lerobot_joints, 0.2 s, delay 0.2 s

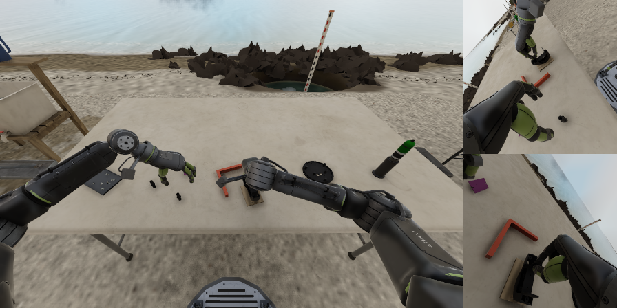R joints 54 28 -71 116 19 -94 62, 472 -69 76, 11 -14 -98, 99 14 9, 0, tips 16 40 124, 17 52 125, 6 45 63, -10 43 56, -22 42 51. L joints 53 54 -55 102 93 -68 -39, 452 191 97, 0 0 -100, -24 97 0, 72, tips 15 -3 125, 24 -90 126, 6 -90 125, -10 -40 66, -21 -39 59. Torso joints 372. Base. Head 0 45. Camera 104 1 583, 71 0 -71, 0 -100 0
{"right_j1.pos": 53.8, "right_j2.pos": 28.1, "right_j3.pos": -71.1, "right_j4.pos": 116.0, "right_j5.pos": 18.8, "right_j6.pos": -93.5, "right_j7.pos": 61.6, "right_grip.pos": 0, "right_thumb_x.pos": 15.6, "right_thumb_y.pos": 40.2, "right_thumb_z.pos": 123.7, "right_index_x.pos": 17.1, "right_index_y.pos": 52.3, "right_index_z.pos": 125.1, "right_middle_x.pos": 6.1, "right_middle_y.pos": 45.0, "right_middle_z.pos": 62.7, "right_ring_x.pos": -10.4, "right_ring_y.pos": 43.1, "right_ring_z.pos": 55.8, "right_little_x.pos": -22.1, "right_little_y.pos": 42.2, "right_little_z.pos": 50.9, "left_j1.pos": 53.1, "left_j2.pos": 54.3, "left_j3.pos": -54.8, "left_j4.pos": 102.3, "left_j5.pos": 93.0, "left_j6.pos": -68.1, "left_j7.pos": -39.1, "left_grip.pos": 75, "left_thumb_x.pos": 15.0, "left_thumb_y.pos": -3.3, "left_thumb_z.pos": 124.6, "left_index_x.pos": 24.0, "left_index_y.pos": -90.1, "left_index_z.pos": 125.5, "left_middle_x.pos": 6.5, "left_middle_y.pos": -90.2, "left_middle_z.pos": 125.5, "left_ring_x.pos": -9.7, "left_ring_y.pos": -40.4, "left_ring_z.pos": 66.1, "left_little_x.pos": -21.4, "left_little_y.pos": -39.3, "left_little_z.pos": 59.2, "t1.pos": 371.9, "forward.pos": 0.0, "left.pos": 0.0, "turn_left.pos": 0.0, "pan.pos": 0.0, "tilt.pos": 45.0}

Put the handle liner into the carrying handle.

{"right_j1.pos": 52.1, "right_j2.pos": 32.1, "right_j3.pos": -68.2, "right_j4.pos": 116.9, "right_j5.pos": 22.9, "right_j6.pos": -86.5, "right_j7.pos": 63.5, "right_grip.pos": 0, "right_thumb_x.pos": 17.1, "right_thumb_y.pos": 50.1, "right_thumb_z.pos": 119.8, "right_index_x.pos": 18.4, "right_index_y.pos": 42.4, "right_index_z.pos": 121.1, "right_middle_x.pos": 6.1, "right_middle_y.pos": 44.7, "right_middle_z.pos": 63.2, "right_ring_x.pos": -10.6, "right_ring_y.pos": 43.4, "right_ring_z.pos": 55.5, "right_little_x.pos": -21.7, "right_little_y.pos": 42.2, "right_little_z.pos": 51.1, "left_j1.pos": 53.0, "left_j2.pos": 54.3, "left_j3.pos": -54.8, "left_j4.pos": 102.2, "left_j5.pos": 93.0, "left_j6.pos": -68.1, "left_j7.pos": -39.2, "left_grip.pos": 75, "left_thumb_x.pos": 15.0, "left_thumb_y.pos": -3.6, "left_thumb_z.pos": 124.6, "left_index_x.pos": 23.9, "left_index_y.pos": -90.8, "left_index_z.pos": 125.5, "left_middle_x.pos": 6.4, "left_middle_y.pos": -90.4, "left_middle_z.pos": 125.5, "left_ring_x.pos": -9.7, "left_ring_y.pos": -40.6, "left_ring_z.pos": 65.6, "left_little_x.pos": -21.3, "left_little_y.pos": -39.5, "left_little_z.pos": 59.3, "t1.pos": 372.0, "forward.pos": 0.0, "left.pos": -0.2, "turn_left.pos": 0.0, "pan.pos": 0.0, "tilt.pos": 45.0}
